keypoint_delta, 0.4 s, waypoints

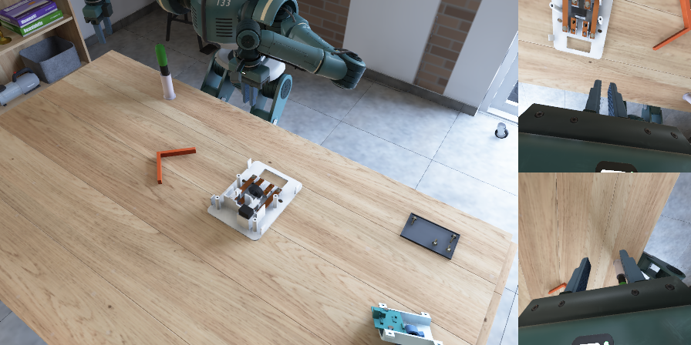R -535 761 1319, 1 100 0, 17 0 99, 52. L -27 762 963, 0 100 0, -81 0 58, 13. Base. Camera 1027, 0 75 66, 100 0 0

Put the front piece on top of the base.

R501499500500501499500501499 L501500502499500497499500497 B500544500
